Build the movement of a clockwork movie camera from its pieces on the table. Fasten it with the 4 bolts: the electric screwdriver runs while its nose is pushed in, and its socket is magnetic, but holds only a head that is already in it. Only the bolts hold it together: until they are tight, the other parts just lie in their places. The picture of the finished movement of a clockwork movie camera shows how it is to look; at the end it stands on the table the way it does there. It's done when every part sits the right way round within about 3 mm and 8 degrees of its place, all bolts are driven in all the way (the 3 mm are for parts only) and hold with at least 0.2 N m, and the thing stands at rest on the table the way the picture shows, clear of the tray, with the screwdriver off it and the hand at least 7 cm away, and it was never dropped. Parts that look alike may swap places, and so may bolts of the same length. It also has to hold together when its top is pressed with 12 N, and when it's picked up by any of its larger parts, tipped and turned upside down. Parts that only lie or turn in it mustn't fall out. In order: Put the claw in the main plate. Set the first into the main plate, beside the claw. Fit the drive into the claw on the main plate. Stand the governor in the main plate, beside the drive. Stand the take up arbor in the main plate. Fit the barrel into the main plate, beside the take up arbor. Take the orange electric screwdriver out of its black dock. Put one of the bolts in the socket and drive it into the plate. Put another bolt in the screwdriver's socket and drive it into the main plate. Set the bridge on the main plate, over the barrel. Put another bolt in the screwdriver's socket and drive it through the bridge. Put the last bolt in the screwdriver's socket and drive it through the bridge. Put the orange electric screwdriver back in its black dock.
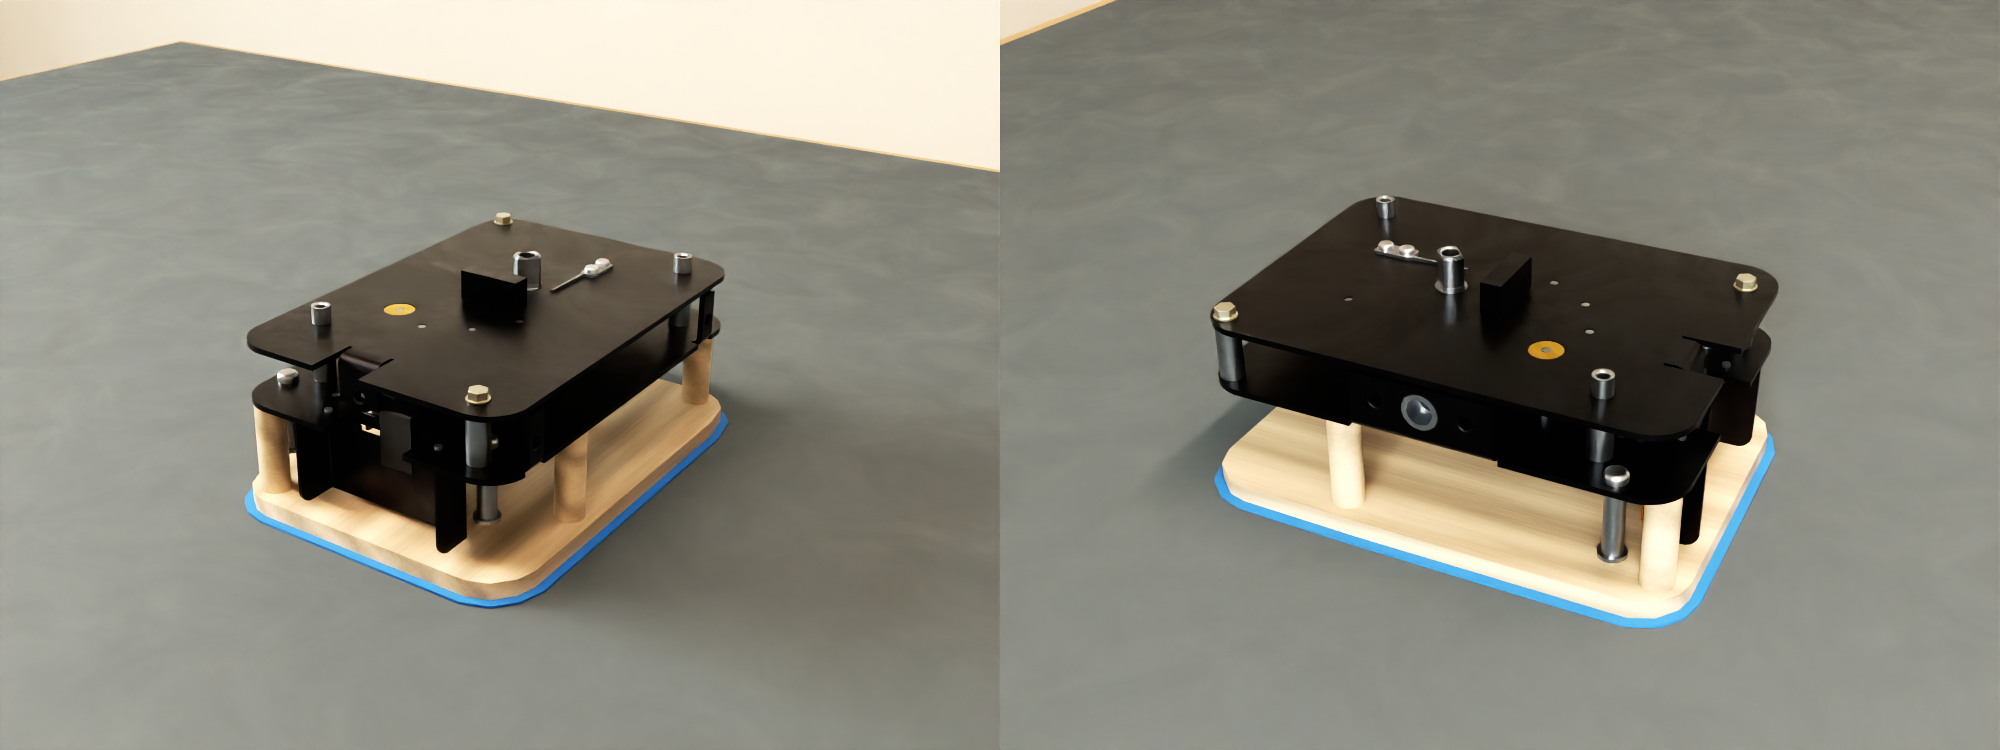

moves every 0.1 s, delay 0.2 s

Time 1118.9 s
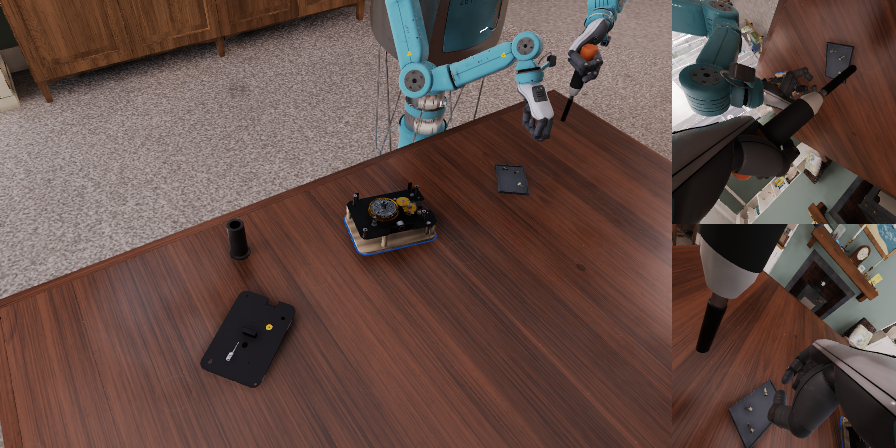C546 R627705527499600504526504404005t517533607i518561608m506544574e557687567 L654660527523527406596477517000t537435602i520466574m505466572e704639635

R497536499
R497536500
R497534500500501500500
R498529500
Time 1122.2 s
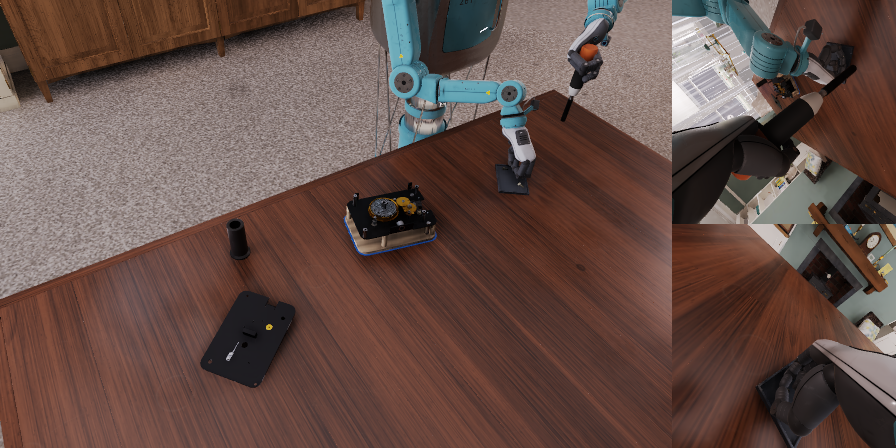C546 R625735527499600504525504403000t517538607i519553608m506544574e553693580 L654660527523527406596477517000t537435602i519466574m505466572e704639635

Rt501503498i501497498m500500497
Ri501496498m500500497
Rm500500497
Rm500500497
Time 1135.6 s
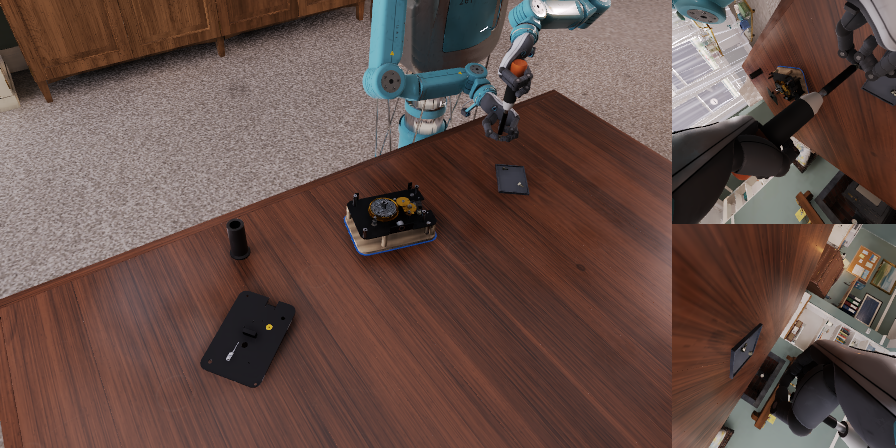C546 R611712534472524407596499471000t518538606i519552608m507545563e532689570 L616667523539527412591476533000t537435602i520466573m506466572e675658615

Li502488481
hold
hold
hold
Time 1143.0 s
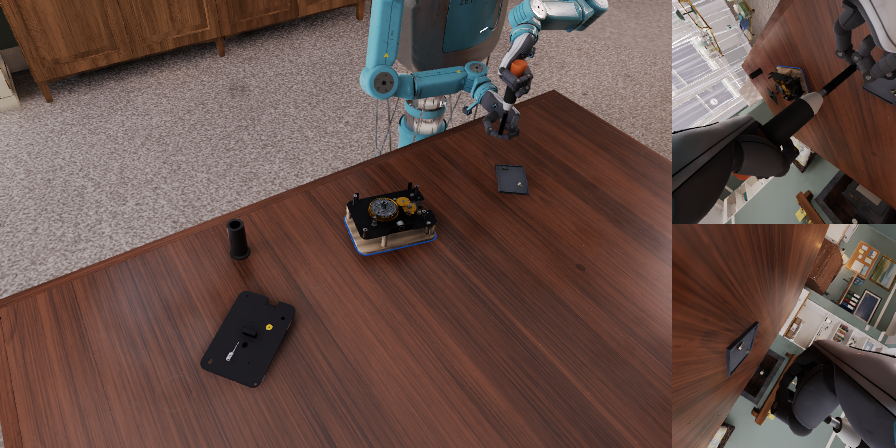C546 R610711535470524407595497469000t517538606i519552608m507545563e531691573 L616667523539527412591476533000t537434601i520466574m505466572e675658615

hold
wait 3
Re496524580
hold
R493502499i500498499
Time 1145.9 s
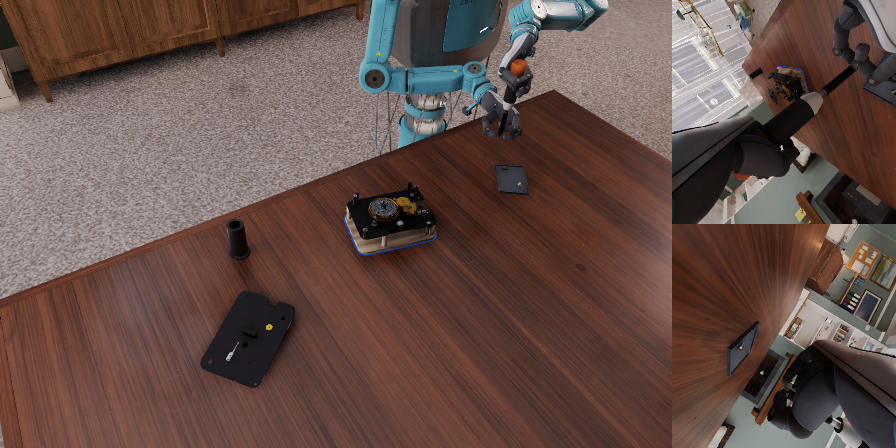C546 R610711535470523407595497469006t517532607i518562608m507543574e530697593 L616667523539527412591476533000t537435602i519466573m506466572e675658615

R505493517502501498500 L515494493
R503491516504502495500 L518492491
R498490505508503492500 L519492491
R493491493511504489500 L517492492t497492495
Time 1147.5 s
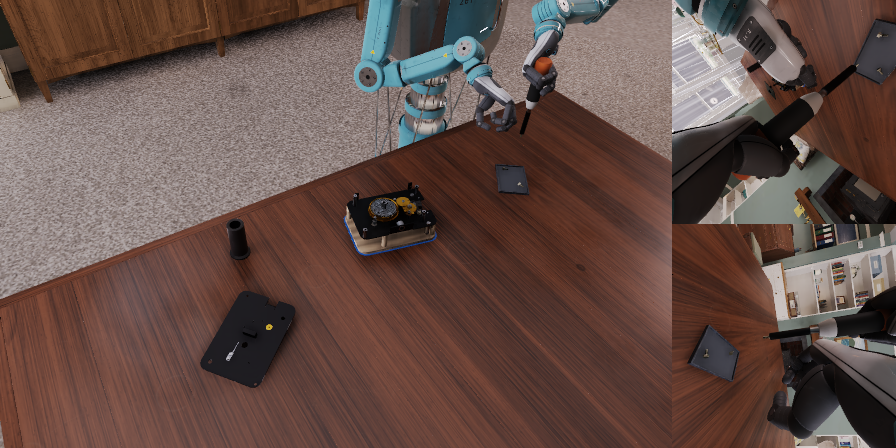C546 R601700526483580442576473441006t517532607i518562608m507543574e529697592 L628663517539527412591476533000t536435602i519466573m506466572e681653616

R489492485511505488500 Lm500491479
R489493486512505489500 Lt498492495
R489494486512505489500
R489494486511504488500
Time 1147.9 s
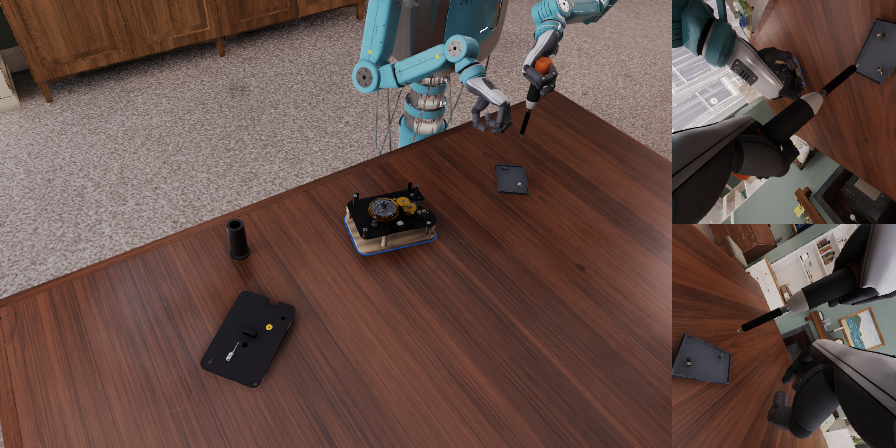C546 R596697520495591458567471431006t517532607i518562608m507543574e528696588 L628663517539527412591476533000t536435602i519466573m505466572e681653616

R489493486510504488500
R490493487509504490500
R492496491507503493500
R495498495505502495500
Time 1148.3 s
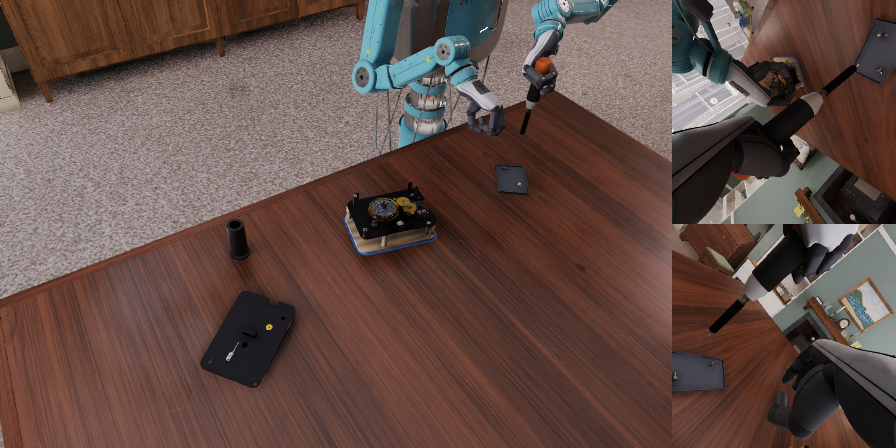C546 R592695515510596473557473423006t517532607i518562608m507543574e528695584 L628663517539527412591476533000t537435602i519466573m505466572e681653616

Lm501491480
R499499499
hold
R500500500
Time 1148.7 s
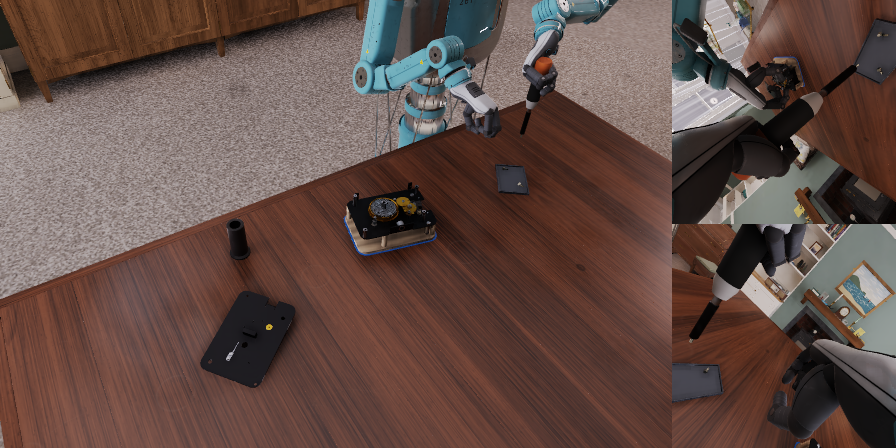C546 R591694513515597479554474420006t517532607i518562608m507543574e528695583 L628663517539527412591476533000t537435602i519466573m505466572e681653616

hold
Lt497492496
hold
B500495500
B500486500
B500475500
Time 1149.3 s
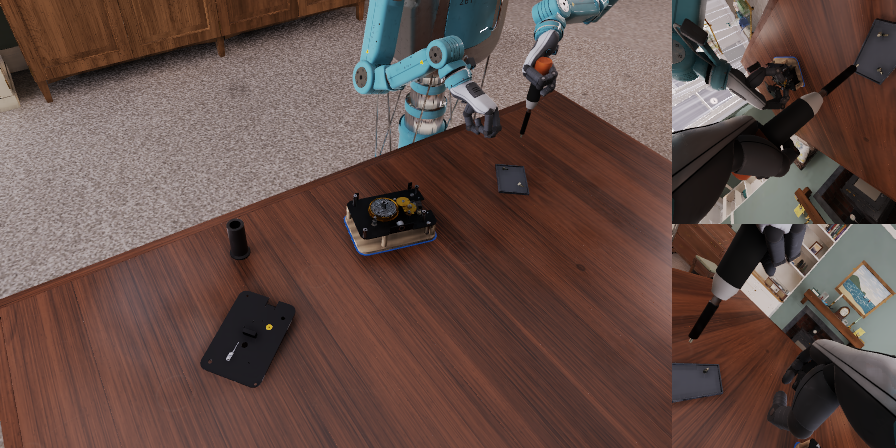C546 R590694513515597479554474420006t517532607i518562608m507543574e528695583 L628663517539527412591476533000t537435603i519466573m505466572e680653615

B500465500
B500457501
Lt497491494 B500449501
B500443500
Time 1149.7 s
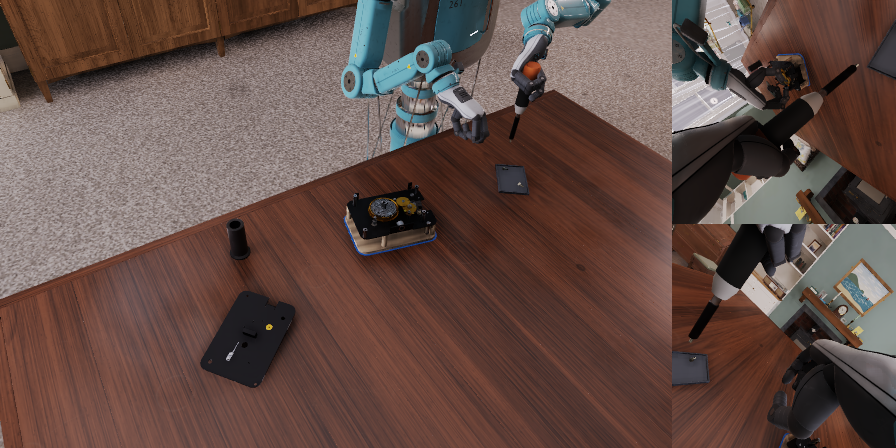C546 R578694505515597479554474420006t517532607i518562608m507543574e516695575 L615663509539527412591476533000t537435603i519466573m505466572e668653607

B500439500
B500436501
B500435501
B500436501
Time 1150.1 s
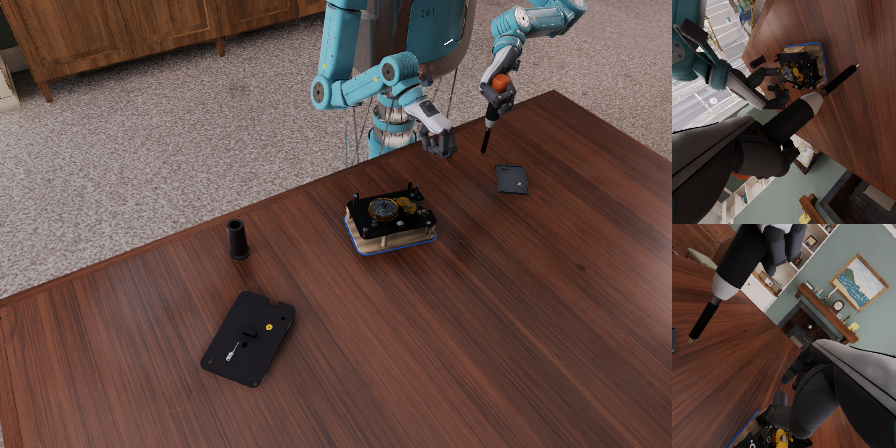C546 R556694489515597479554474420006t517532607i518562608m507543574e493695559 L593663493539527412591476533000t537435602i519466573m505466572e646653592

B500439500
B500443500
B500449500
B500456501
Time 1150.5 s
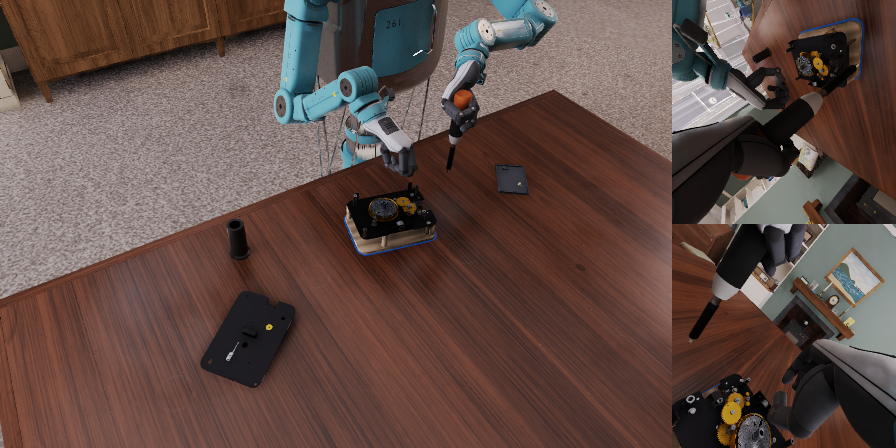C546 R533694473515597479554474420006t517532607i518562608m507543574e470695544 L570663478540527412591476534000t537435602i519466573m505466572e623653577

B500464501
Lt496492494 B499473500
B499484500
Lm501491480 B500494500
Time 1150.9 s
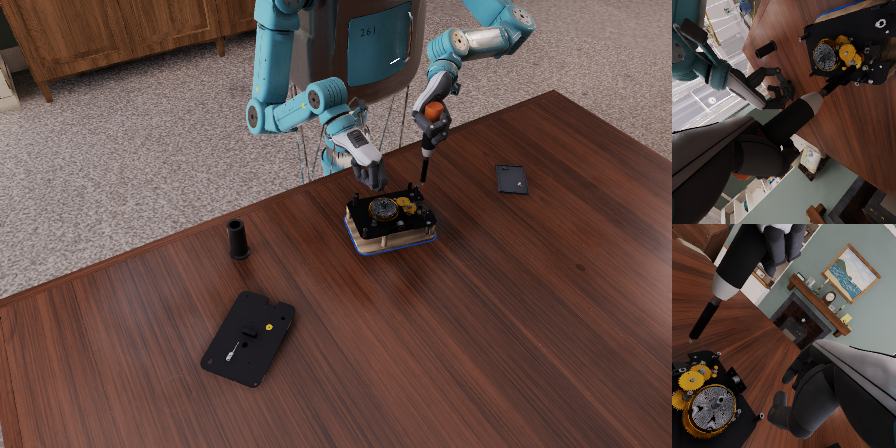C546 R519694464515597479554474420006t517532607i518562608m507543574e456695534 L556663468540527412591476534000t537435602i519466573m505466572e609653567

Lt497492495i503488482
hold
hold
hold
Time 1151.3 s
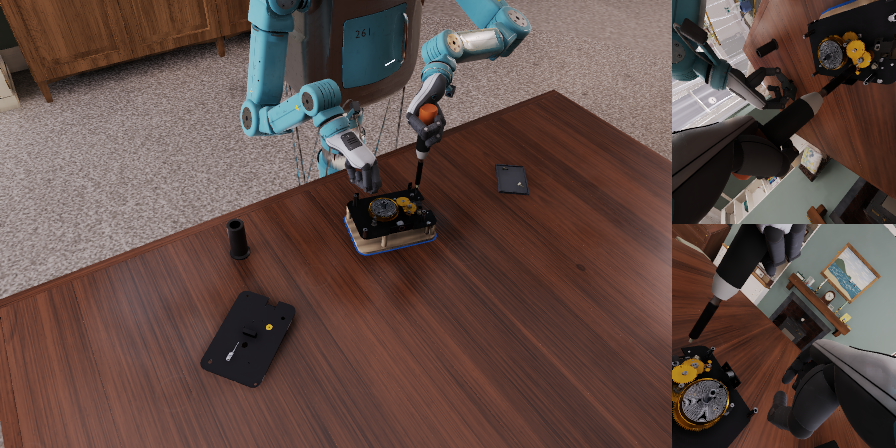C546 R518694464515597479554474420006t517532607i518562608m507543574e455695534 L555663468540527412591476534000t536434601i520466574m505466572e608653567

Lt497493496
hold
hold
hold
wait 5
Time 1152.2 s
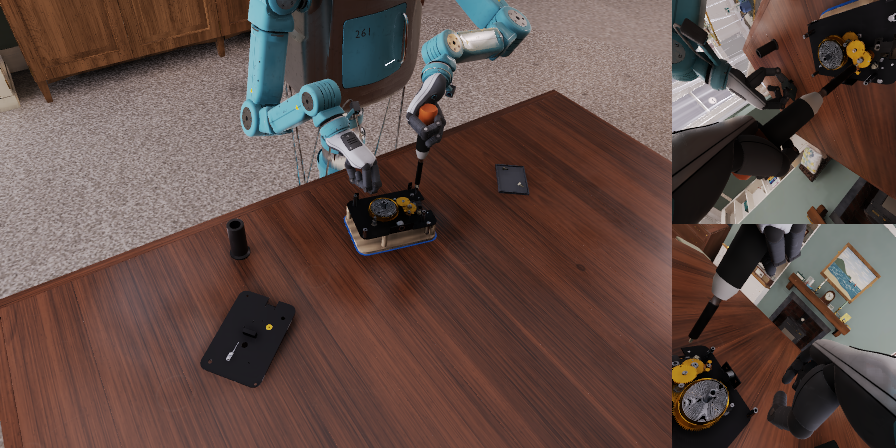C546 R518694463515597479554474420006t517532607i518562608m507543574e455695534 L555663468540527412591476534000t536434601i520466574m505466572e608653567

hold
hold
hold
Li502488481
hold
hold
Lt498493496
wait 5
L500500501
L500503501
L499507502
L499511501
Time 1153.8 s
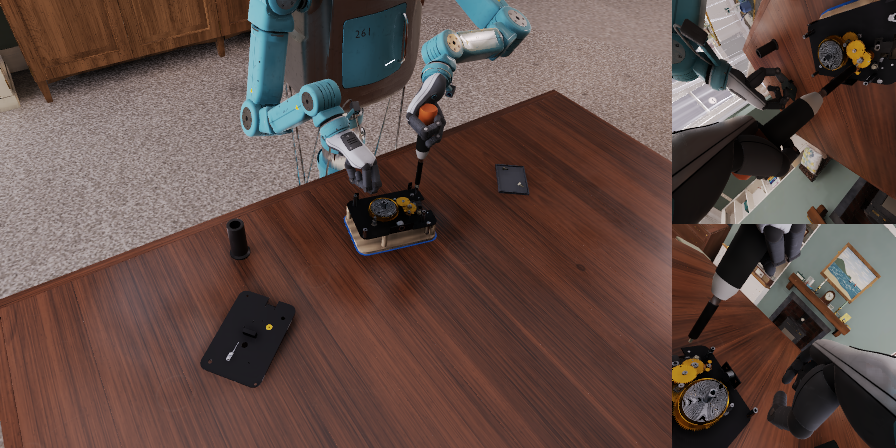C546 R518694463515597479554474420006t517532607i518562608m507543574e455695534 L555663468540527412591476534000t537435602i519466573m505466572e608653567

L500514500
L501515500
L501514500
L500510500t497493496
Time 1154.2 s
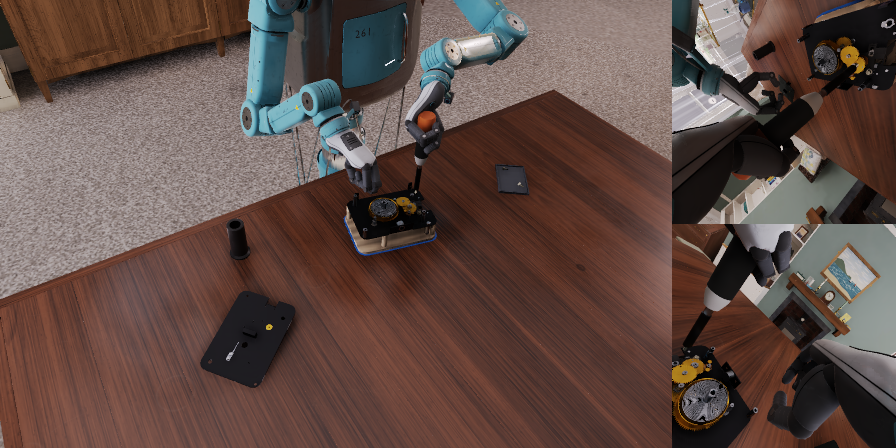C546 R518694463515597479554474420006t517532607i518562608m507543574e455695534 L555669468540527412591476534000t537435602i519466573m505466572e607656568

L499507501
L499504501
hold
hold
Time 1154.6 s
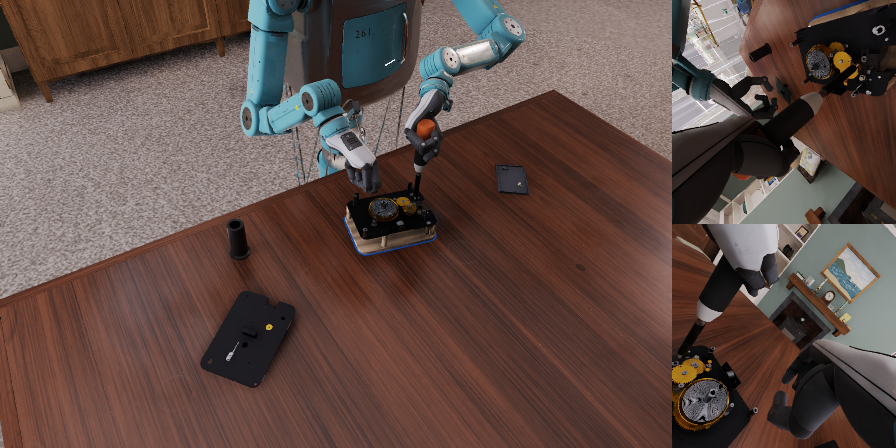C546 R518694463515597479554474420006t517532607i518562608m507543574e455695534 L555673468540527412591476534000t537435602i519466573m505466572e606659569

hold
hold
L500499500
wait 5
Li503488482
hold
hold
Lm501491479
hold
hold
hold
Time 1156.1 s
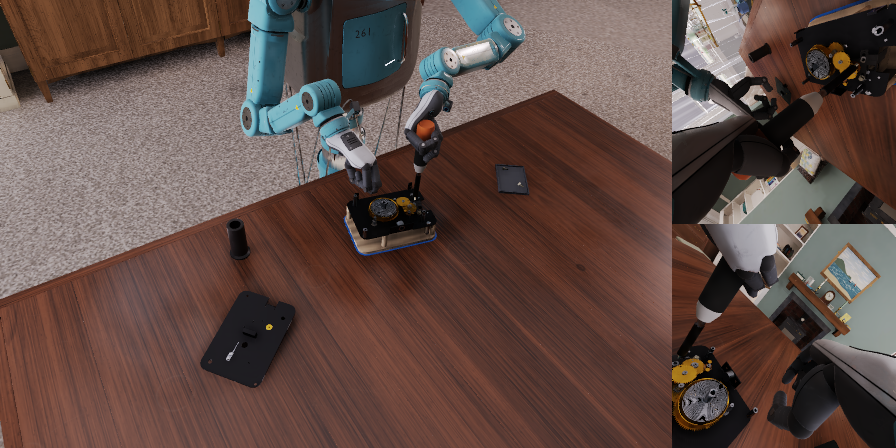C546 R518694463515597479554474420006t517532607i518562608m507543574e455695534 L555673468540527412591476534000t537435602i519466574m506466572e606658569

hold
hold
hold
Li502488482
hold
hold
hold
hold
hold
hold
hold
Lt496492496
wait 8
Lt497492494
hold
hold
Lm501491480
hold
hold
hold
hold
hold
hold
Lt498493496
hold
Li503488481
hold
hold
L500501501
L500502501
L500503500m500491480
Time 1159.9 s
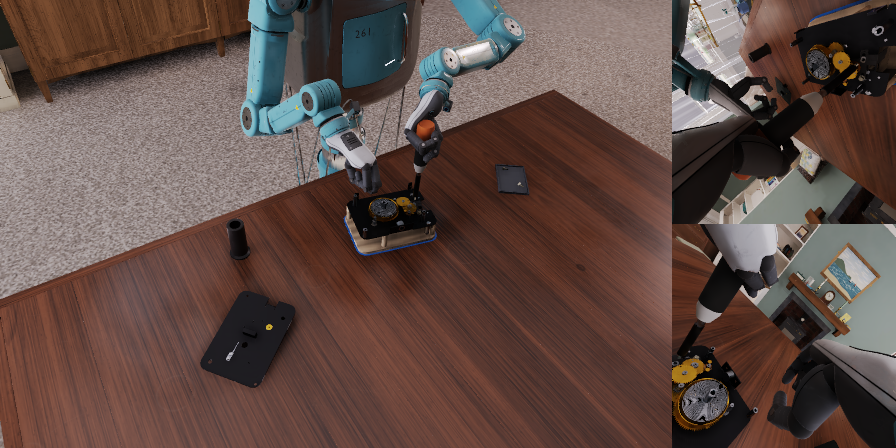C546 R518694463515597479554474420006t517532607i518562608m507543574e455695534 L555673468540527412591476534000t537435602i520466573m506466572e606659569

L500503500
L500503500
L500504500
L500504500
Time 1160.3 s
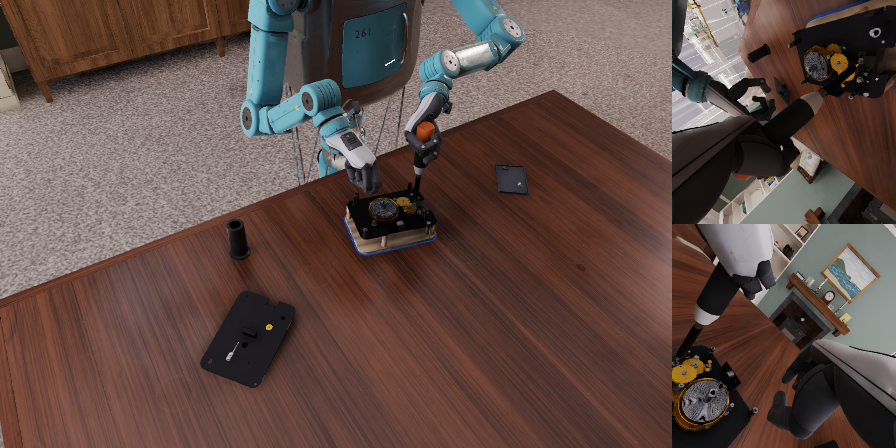C546 R518694463515597479554474420006t517532607i518562608m507543574e455695534 L555674468540527412591476534000t537435602i520466573m505466572e606659570

L500503501i502488481
L500503501
hold
L500501500
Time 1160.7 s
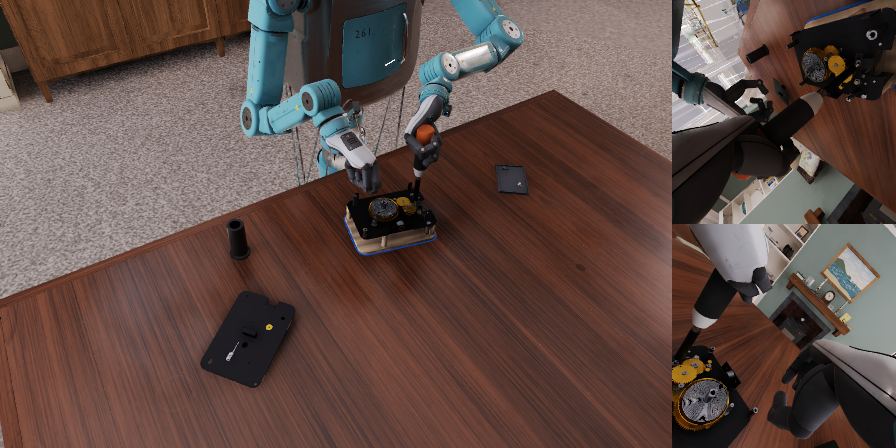C546 R518694463515597479554474420006t517532607i518562608m507543574e455695534 L555676468540527412591476534000t537435602i519466573m505466572e606660570

Lt497493496
Lm501491480
hold
hold
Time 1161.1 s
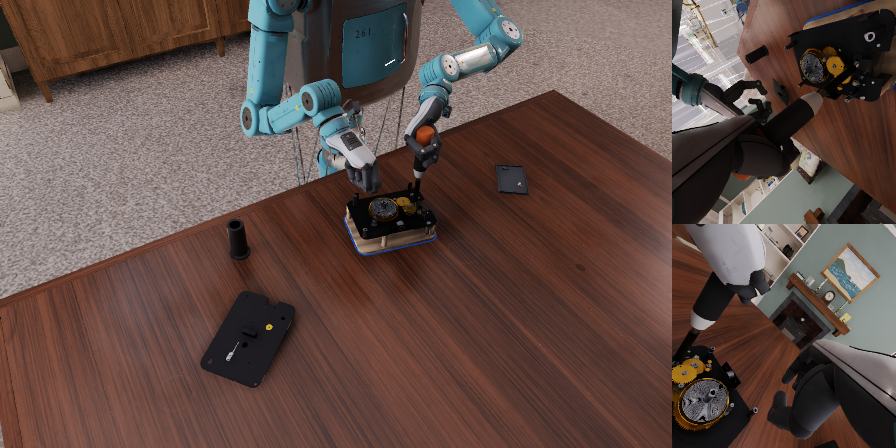C546 R518694463515597479554474420006t517532607i518562608m507543574e455695534 L555677468540527412591476534000t537435602i519466573m505466572e606661570

L499500501
hold
L499500500
hold
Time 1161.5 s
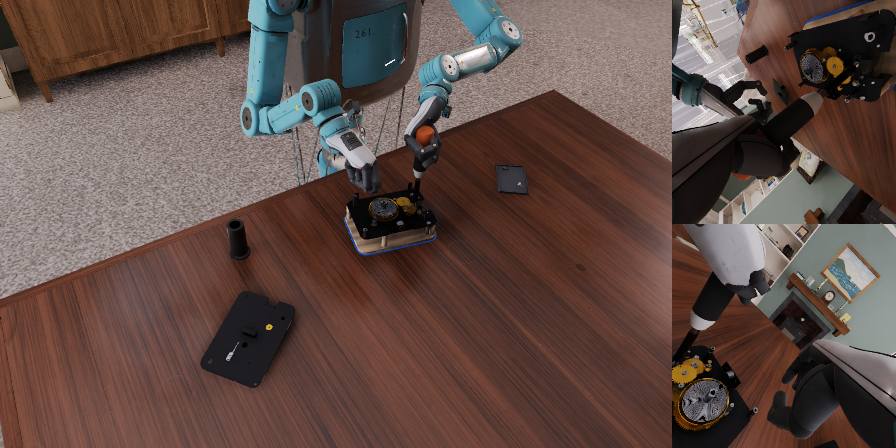C546 R518694463515597479554474420006t517532607i518562608m507543574e455695534 L555677468540527412591476534000t537435602i519466573m505466572e606661570

hold
L501499500
hold
L500500500
hold
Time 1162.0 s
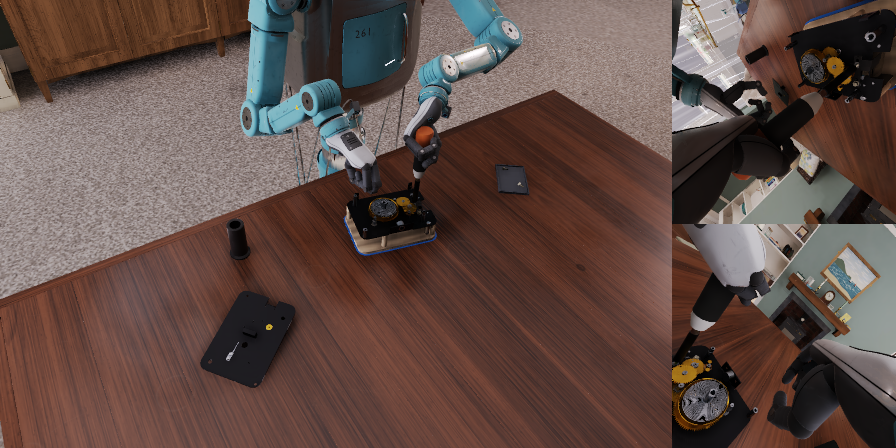C546 R518694463515597479554474420006t517532607i518562608m507543574e455695534 L555677468540527412591476534000t537435602i519466573m505466572e606661570

hold
hold
hold
Lt496493496i502488482e496509504
hold
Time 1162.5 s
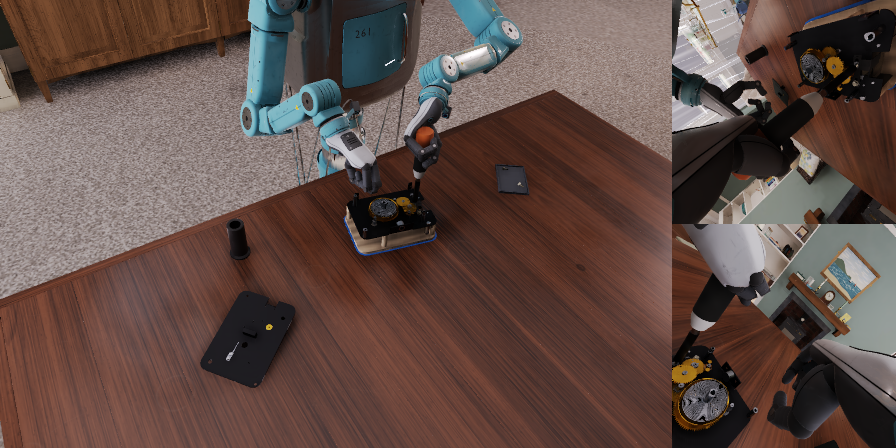C546 R518694463515597479554474420006t517532607i518562608m507543574e455695534 L555677468540527412591476534000t537435602i519466573m505466572e606661570

L500500501
hold
hold
hold
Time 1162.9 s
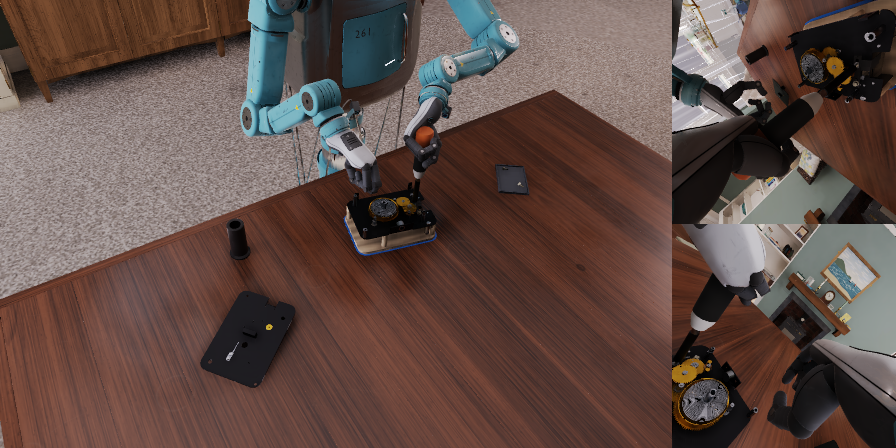C546 R518694463515597479554474420006t517532607i518562608m507543574e455695534 L555677468540527412591476534000t536435602i519466574m505466572e604663571

hold
hold
hold
Lt497493496
hold
hold
hold
hold
hold
hold
Li503488481
Lt498493496
hold
Lm501491479
hold
hold
hold
hold
hold
hold
hold
hold
hold
Lt497492495
hold
Lm501491480
hold
hold
hold
Li502488482
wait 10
L500500500
L500502500
L500504500
L499505501
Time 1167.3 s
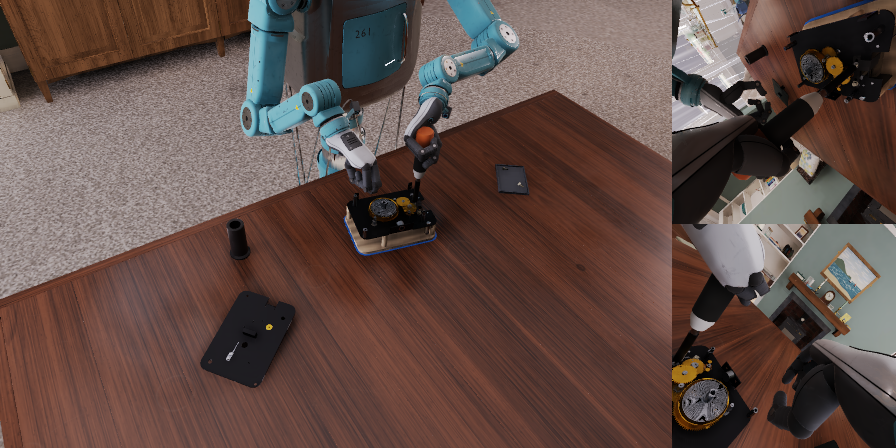C546 R518694463515597479554474420006t517532607i518562608m507543574e455695534 L555678468540527412591476534000t537435602i519466574m506466572e604664571

L499506501
L500507500
hold
hold
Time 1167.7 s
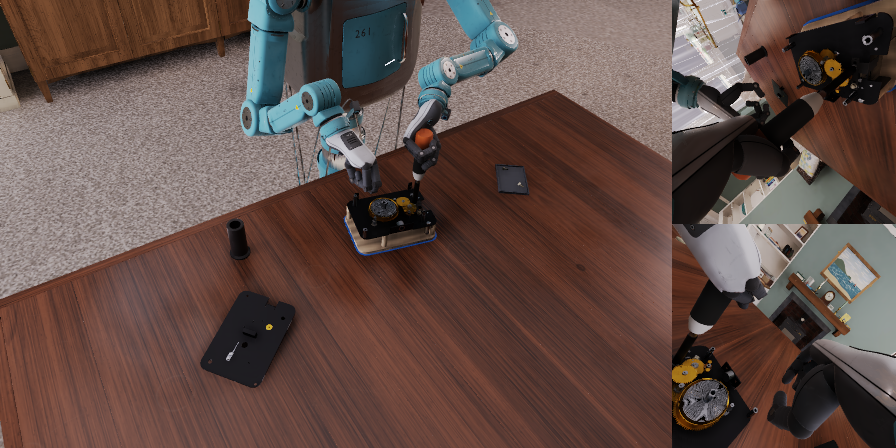C546 R518694464515597479554474420006t517532607i518562608m507543574e455695534 L555679468539527412591476534000t537435602i519466573m505466572e604664571

hold
L501505501
hold
hold
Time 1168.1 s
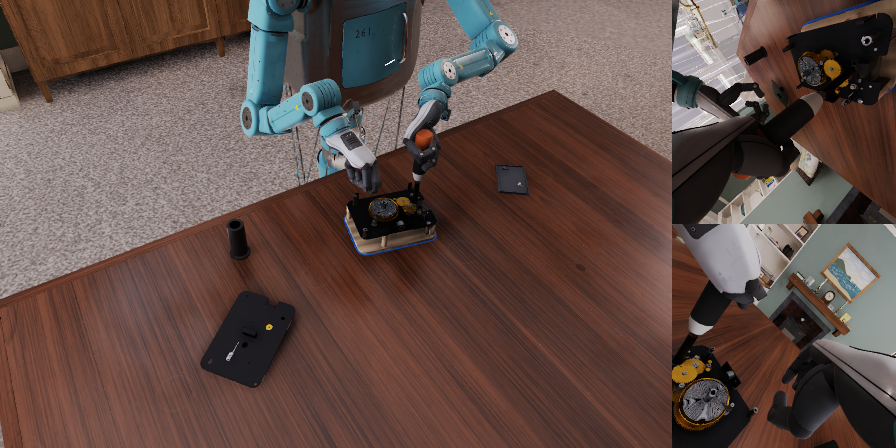C546 R518694464515597479554474420006t517532607i518562608m507543574e455695534 L555679468539528412591476533000t537435602i519466573m505466572e604664571

L500505500
hold
hold
Lt497493495
